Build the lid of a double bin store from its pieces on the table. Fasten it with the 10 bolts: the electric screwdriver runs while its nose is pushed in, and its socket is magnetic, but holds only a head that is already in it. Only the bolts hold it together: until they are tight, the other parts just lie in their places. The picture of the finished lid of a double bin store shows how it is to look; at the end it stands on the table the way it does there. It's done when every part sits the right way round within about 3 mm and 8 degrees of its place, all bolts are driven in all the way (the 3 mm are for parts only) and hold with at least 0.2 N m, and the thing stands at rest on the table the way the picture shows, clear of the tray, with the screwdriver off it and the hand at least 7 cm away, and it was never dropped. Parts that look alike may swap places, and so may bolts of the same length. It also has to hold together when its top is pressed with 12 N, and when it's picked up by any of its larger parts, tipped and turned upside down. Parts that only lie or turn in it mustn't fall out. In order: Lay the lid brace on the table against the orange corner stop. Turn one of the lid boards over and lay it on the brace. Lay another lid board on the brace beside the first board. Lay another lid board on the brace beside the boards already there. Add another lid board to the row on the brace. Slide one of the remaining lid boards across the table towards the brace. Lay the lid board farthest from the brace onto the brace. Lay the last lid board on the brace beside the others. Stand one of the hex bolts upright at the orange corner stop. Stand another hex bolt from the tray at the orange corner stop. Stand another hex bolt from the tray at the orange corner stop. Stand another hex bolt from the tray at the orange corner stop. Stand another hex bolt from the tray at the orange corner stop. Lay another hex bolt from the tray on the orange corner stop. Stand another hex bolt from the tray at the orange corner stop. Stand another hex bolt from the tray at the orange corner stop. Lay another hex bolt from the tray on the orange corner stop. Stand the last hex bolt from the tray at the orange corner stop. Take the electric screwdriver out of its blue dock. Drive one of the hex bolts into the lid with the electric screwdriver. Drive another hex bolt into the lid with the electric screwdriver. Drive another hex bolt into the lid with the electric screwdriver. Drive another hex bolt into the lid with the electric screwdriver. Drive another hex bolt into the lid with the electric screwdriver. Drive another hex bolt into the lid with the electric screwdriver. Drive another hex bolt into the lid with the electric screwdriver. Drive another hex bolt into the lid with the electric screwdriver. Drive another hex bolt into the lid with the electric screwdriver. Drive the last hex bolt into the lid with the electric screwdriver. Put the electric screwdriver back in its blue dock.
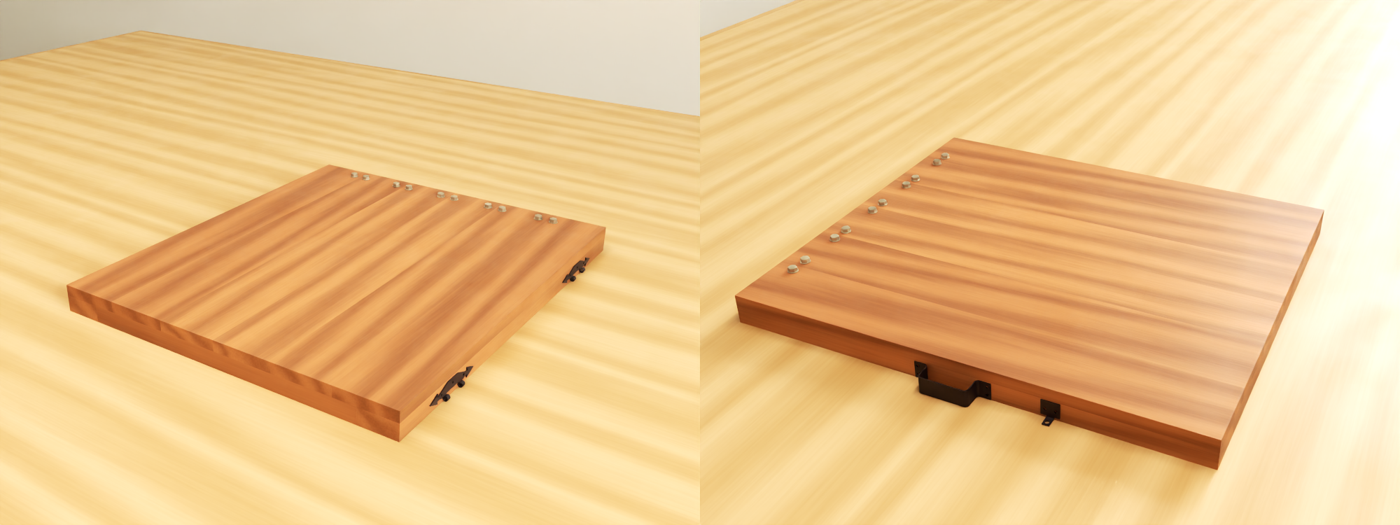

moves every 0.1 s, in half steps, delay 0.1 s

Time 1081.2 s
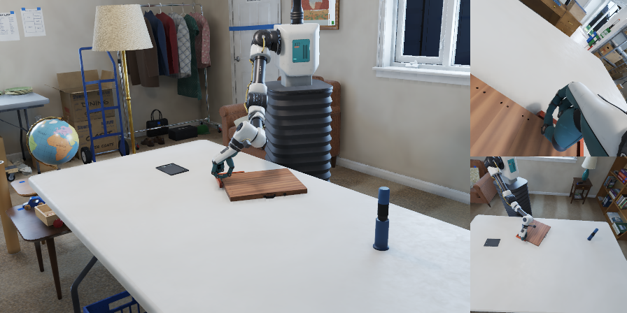C517 R478663708496600499402496481000t518540606i519553607m507545563r490543556l478542551e520599791

R500514504
R502510502
R502506502
hold
hold
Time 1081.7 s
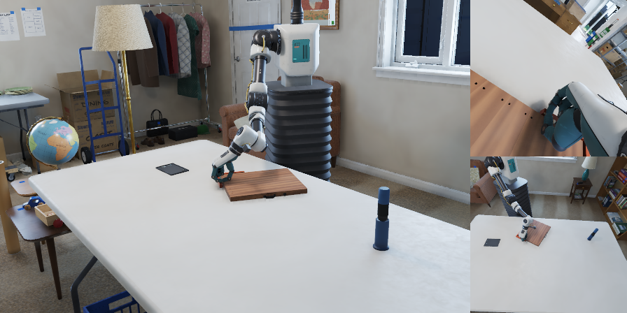C517 R478667709496600500402496482000t518541606i519553607m507545563r490543556l478542551e520598790

hold
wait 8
Rt500502499i500498498
Rt500501500i500499500
Rt500499500i500501500
Rt500498500i500502500
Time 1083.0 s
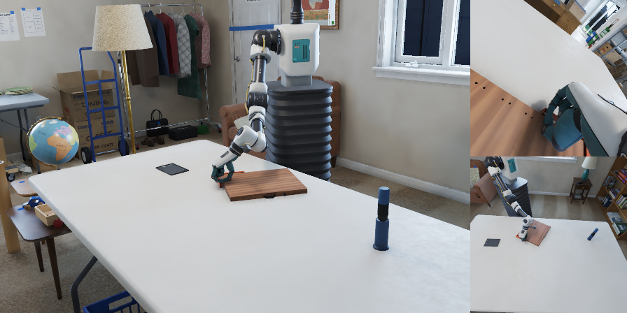C517 R478667709496600499402496482000t518541606i519553607m507545563r490543556l478542551e520598790

hold
Ri500502500m500499503r500499502l500499501
Rt500499500m500498506r500500504l501498505
Ri499501501m500498507r500499505l500499503
Rt499499501m499499507r500497505l501498505
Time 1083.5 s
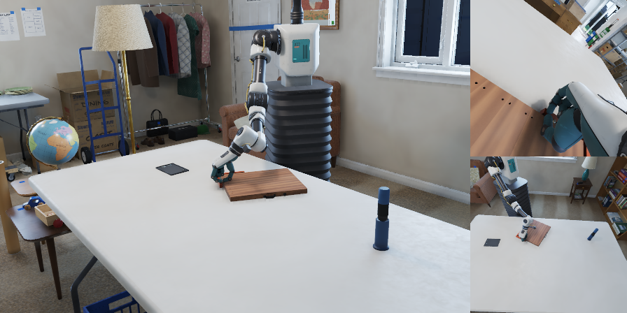C517 R478667709496600499402496482000t518539606i519556607m507544567r490543559l478541554e520598790

R504496504m499500505r500497504l501499504
R506496504m500500502r500498503
Rm500501502r500500502l500500502
Rr500500502l500500502
R496498502
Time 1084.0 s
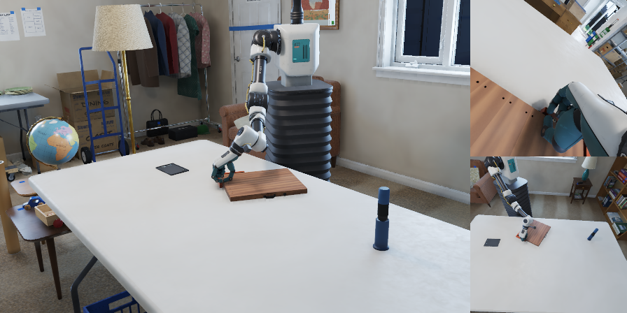C517 R478667709496600499402496482000t517538607i518556608m506543573r490540564l479539559e521598791

R492496501m500500501
R492496501
hold
hold
hold
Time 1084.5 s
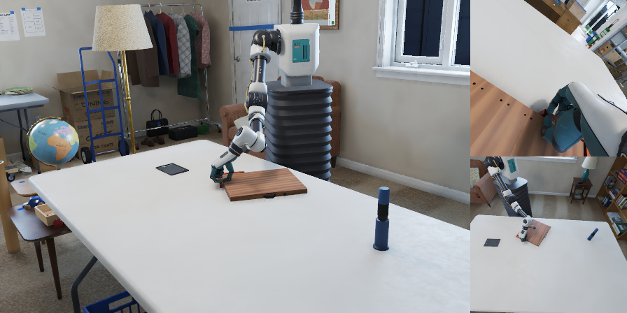C517 R477667709496600499402496482000t517538607i518556608m506543574r490540565l479539560e520598790

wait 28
R502494502t500498500i500502500
R502492502
R502488502
R502484502
R500480502
R500478502
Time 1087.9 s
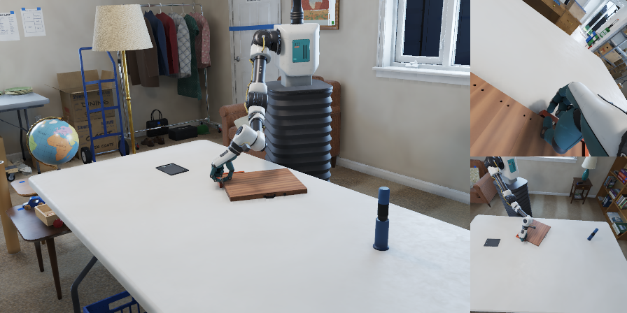C517 R477665708496600499402496482000t517536607i519558608m506543574r490540565l479539560e520598791

R498474506
R495470512
R486470525500502500500
R473472542500506500500
R462476559500512500500t500498500i499502500
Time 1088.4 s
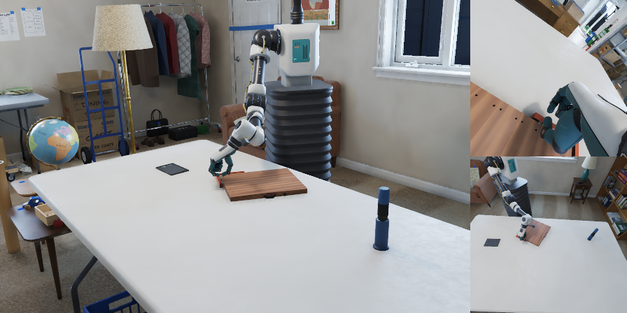C517 R475659712496600499402496482000t517536607i519558608m506544574r490540565l479539560e516602797

R453480571500518500500
R447484580500520500500
R443488584500524500500
R442492586500524500500
R441494584502526500500
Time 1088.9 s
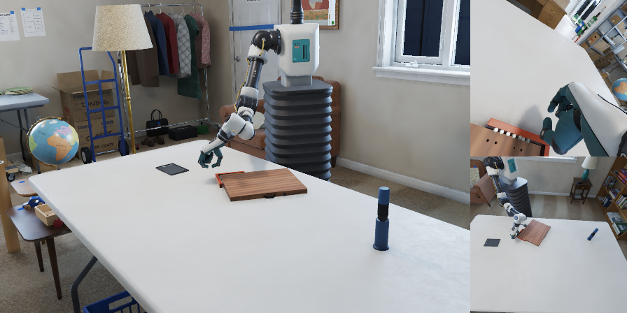C517 R462656730496600499400496499003t517534607i518560608m506544574r490540565l479539560e503606812

R442496586502526500500
R441498584500526500500
R441500582500524500500
R445500576502524500500
R450500567502522500500
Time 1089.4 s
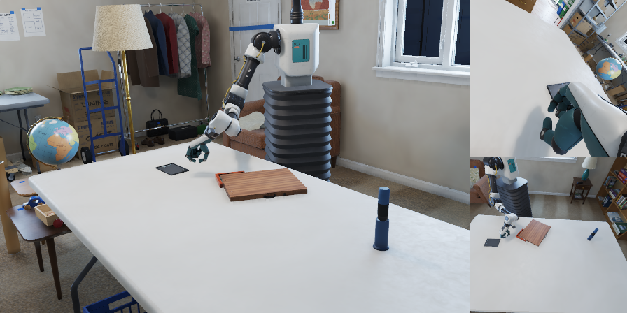C517 R446656751496600500402496521003t517534607i518560608m506544574r490540565l479539560e488602826

R456504561500520500500
R462508557500516500500
R467512548502514500500
R474512538502510500500
R480512531500508500500
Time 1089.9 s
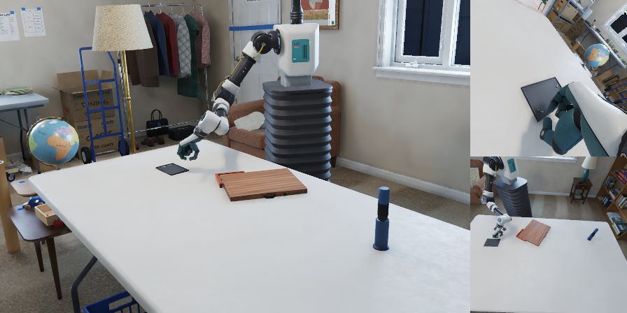C517 R436658765496600502406496535003t517534607i518560608m506544574r490540565l479539560e479597834

R485512523
R491512515
R497510508
hold
hold
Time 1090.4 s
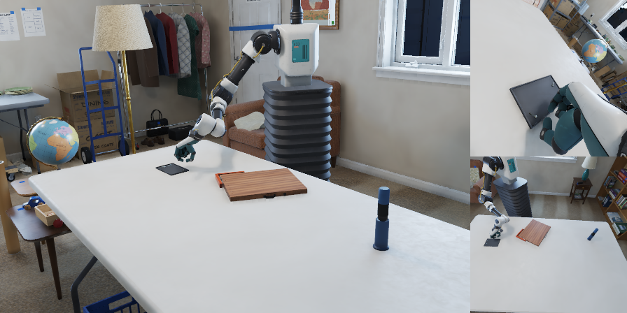C517 R433662769496600501407496538003t517534607i518560608m506544574r490540565l479539560e477596836

hold
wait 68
R498506496
R493518490
R491528491
R493532490
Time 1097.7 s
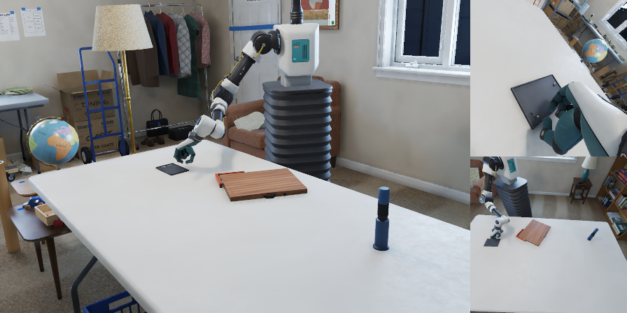C517 R432665768497600501407496537003t517534607i518560608m506544574r490540565l479539560e480598833

R496528494
R500520498
R500510500
hold
hold
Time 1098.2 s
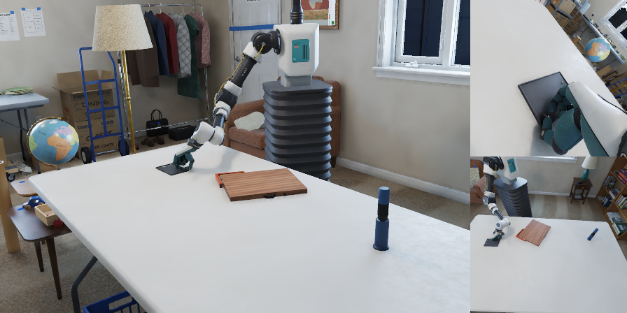C517 R431671767497600502407496537003t517534606i518560608m506544574r490540565l479539560e483600831

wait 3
Rt501499500
hold
R500498502500496502500
R498498502500484502500
R496496502500474500500
R496496502500468500500
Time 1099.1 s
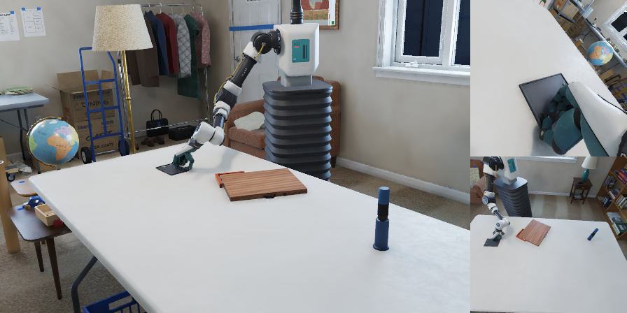C517 R430671767496600501404496529003t518533606i518560608m506544574r490540565l479539560e482599834

R494496500500468500500
R494496500500468500500
R494498500500468500500
R496498500500468500500t499500500
R494498500500468500500
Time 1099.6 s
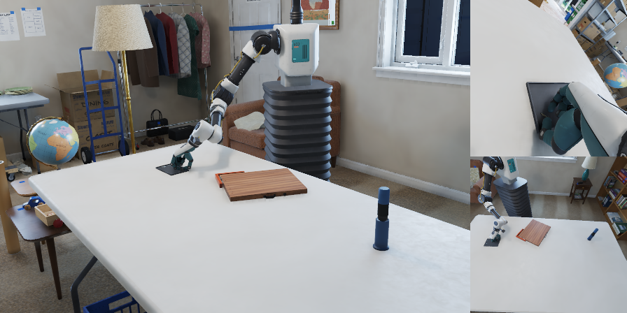C517 R428671767496600500400496501003t518533606i518560608m506544574r490540565l479539560e477596841

R496498498500468500500t499501500
R496498498500468502500
R496498498500468502500
R494498498498470500500
R494498496498470500500
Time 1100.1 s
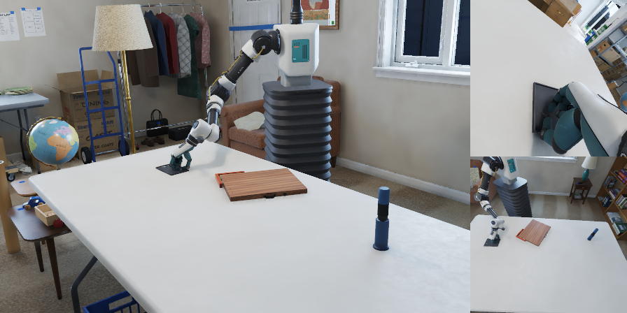C517 R427671767496600499404496473002t517534606i518560608m506544574r490540565l479539560e473592847

R496498494500468500500t500499501
R497498492500468500500
R497498492500468500500
R497498492500468500500
R499498492500468500500
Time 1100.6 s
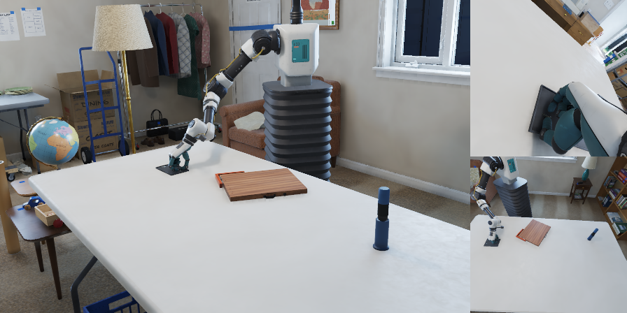C517 R425671765496600498415496448003t517534607i518560608m506544574r490540565l479539560e469588849

R499498492500468500500
R500498494498470500500
R498498494498470500500
R500498496500474500500
R500498496
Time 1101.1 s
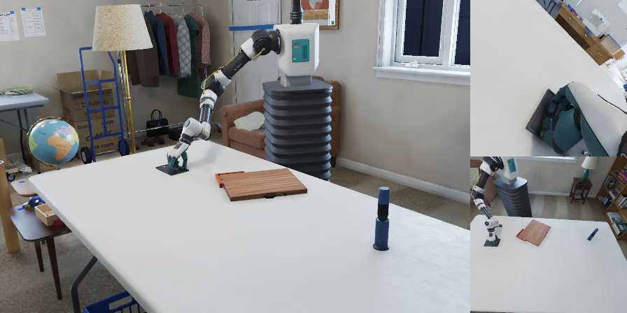C517 R425671764497600497431496427003t518534607i518560608m506544574r490540565l479539560e466585850

hold
hold
hold
Rt500500499
hold
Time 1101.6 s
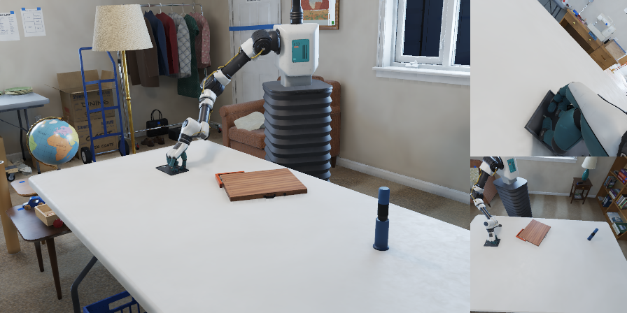C517 R425671764497600497433496426003t518534606i518560608m506544574r490540565l479539560e466585850

hold
Ri500499500
Rt500502500i500497499m500500499r500501500l500500499
Rt501505499i501495498m500500497r500501498l500500497
Rt501506498i501494497r500500497l501500497
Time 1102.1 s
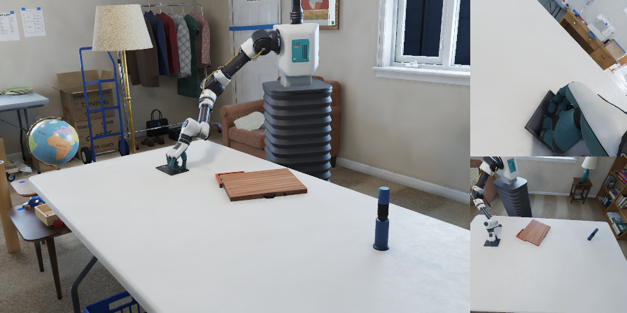C517 R425671764497600497433496426000t518535606i518558607m506543573r490540565l479539559e466585850

Rt500503499i500497499m500500497r500500497
Rt500503499i500497499m500500497r500500497l501501497
R502498500t500503499m500500497r500500497
Rt500503499i500497499m500500497r500500497l500500498
Rt500504499m500500497r500500497l500500498
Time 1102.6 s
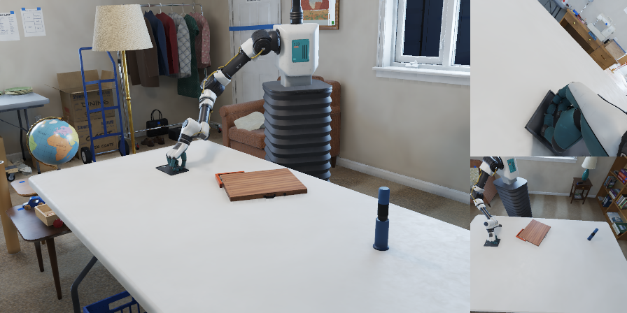C517 R424671764497600497433496426000t518540604i519554606m507544568r490540560l479540555e467585850

R504498500i501497499m500500497l500500498
Ri501496499m500500497r500501497l500501498
R502500500t500504499m500500497l500501498
Rm500501498
R502498500i500496498m500501498r499501499l500501499
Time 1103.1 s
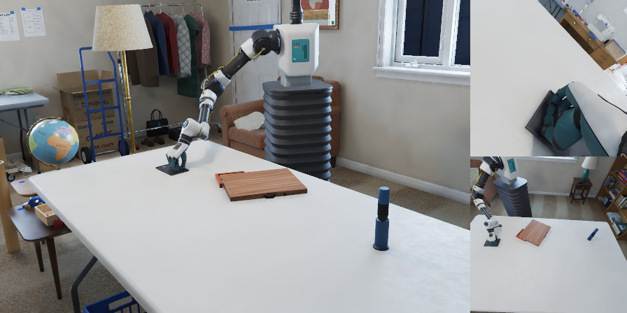C517 R425671763497600497433496426000t518540605i520553607m507544564r491541557l479541552e467585850

Rm500501499
Rr499502499
Rt501504498
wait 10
R502496500
R502492502
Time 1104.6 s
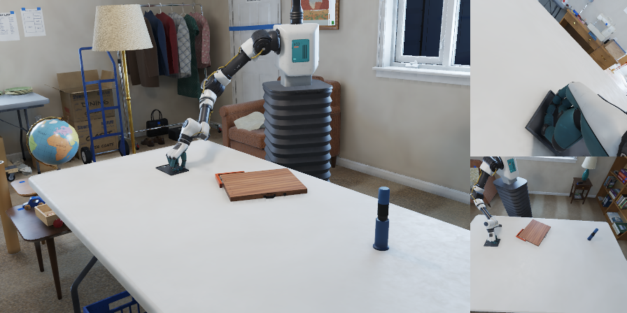C517 R425671763497600497433496426000t518540605i519554607m507545563r490543556l478542551e467585850

R502486500
R502480500i501495497
R502476500
R502472498500498500500
R508466493
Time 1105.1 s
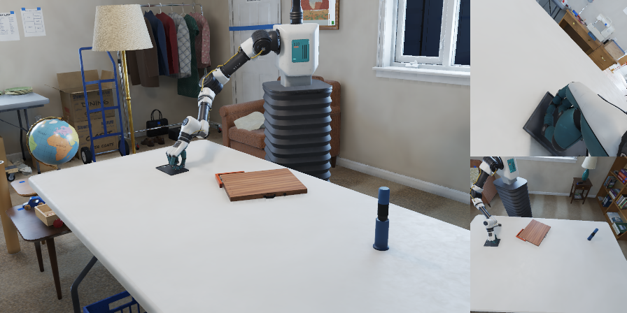C517 R425668764497600497433496426000t518540605i519553607m507545563r490543556l478542551e463580851

R515460485500500500500
R530458468500506500500
R547460453500510500500
R564462436500516500500
R571468429502522500500
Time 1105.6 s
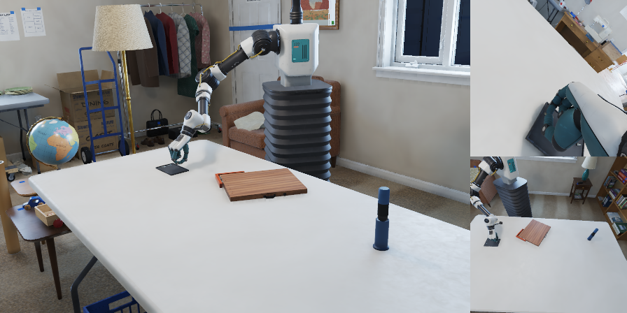C517 R431659757497600497430496429000t518540605i519553607m507545563r490543556l478542551e462580848

R573476421502526500500
R573484421500526500500
R575490419500528500500
R575492419500528502500
R575496417500530502500
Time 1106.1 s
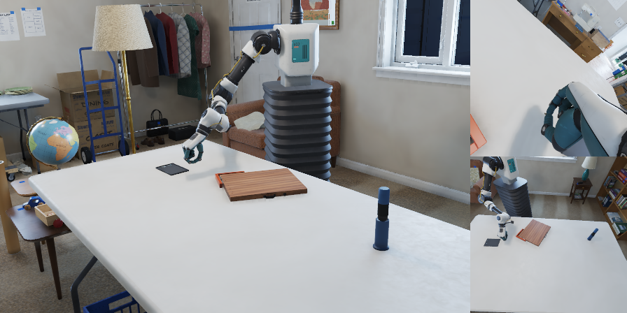C517 R449655737497600498415496447000t518540605i519553607m507545563r490543556l478542551e486602829

R571500421502528500500
R569502425500528500500
R564504432500526500500
R560508438500522502500
R553510446500520502500
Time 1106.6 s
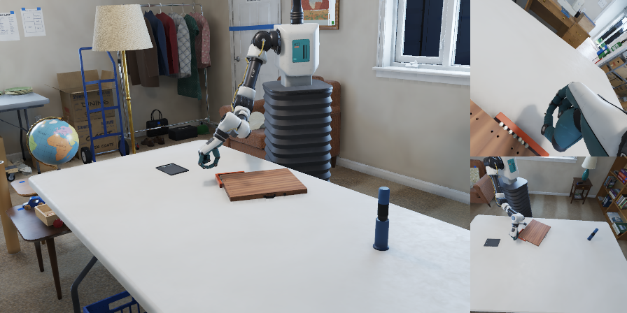C517 R466656718497600499405497469000t518540605i519553607m507545563r490543556l478542551e509604804

R545510455500516500500
R538510463498512500500
R532510470498508500500
R527512478500506500500
R519510485
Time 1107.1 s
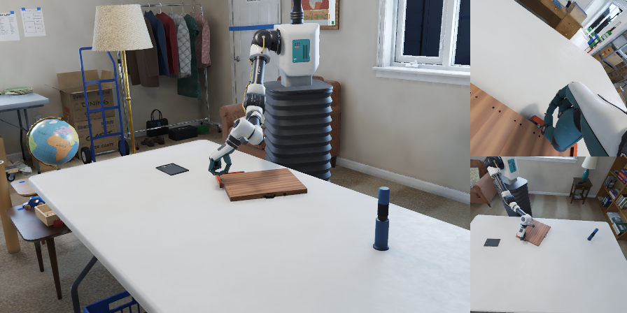C517 R476659708496600499402496480000t518540605i519553607m507545563r490543556l478542551e519598791

R510510493
hold
R502500502
hold
hold
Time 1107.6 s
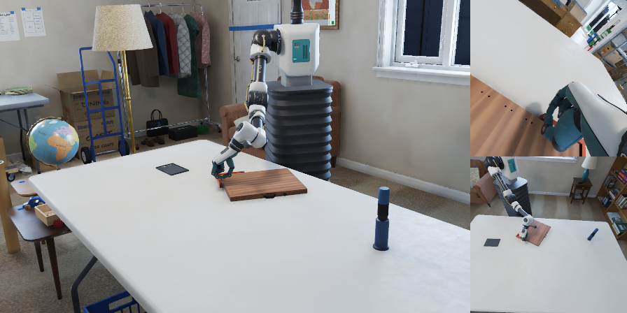C517 R478662706496600500402496480000t518540605i519553607m507545563r490543556l478542551e520597789

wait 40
R502500502t500503499
R502508502i501496498
R504514502498502500500
R502514502
R502512502
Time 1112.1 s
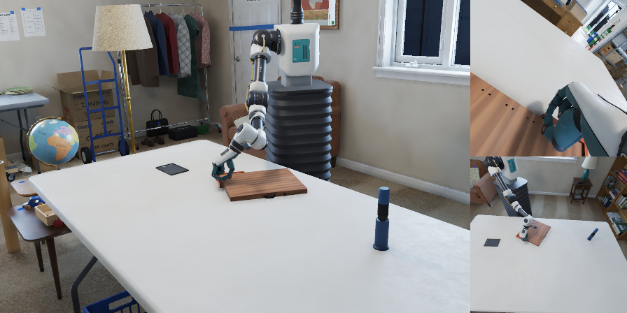C517 R478664706496600499402496481000t518540606i519553607m507545563r490543556l478542551e521596788

R502508502i500497498
R504504502
R502500502
Rt500502499
hold
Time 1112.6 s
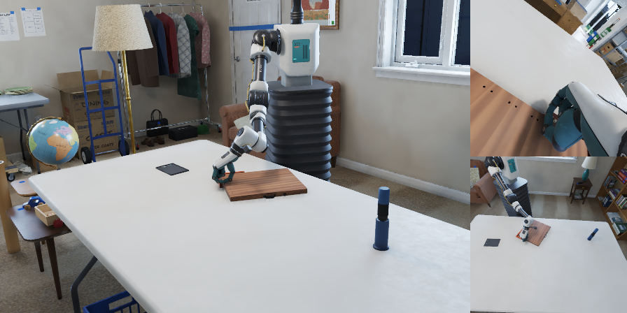C517 R479667706496600499402496481000t518540606i519553607m507545563r490543556l478542551e521595787

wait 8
Ri500498498
Rt500501500i500499500
Rt500499500i500501500
Rt500498500i500502500
hold
